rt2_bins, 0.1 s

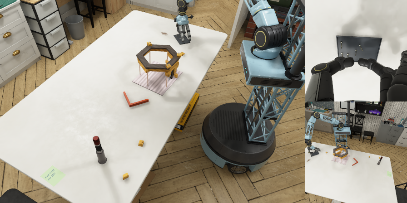R 580 -521 48, -1 3 -100, -43 90 3, 9, tips 0 -17 158, 30 125 157, 0 15 160, -30 124 157. Base. Camera 581 1306 1154, 9 -67 -73, -99 -13 0

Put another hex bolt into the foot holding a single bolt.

0 127 128 126 128 128 128 239 128 128 128 128 128 128 128 128 128 128 128 128 128 128 128
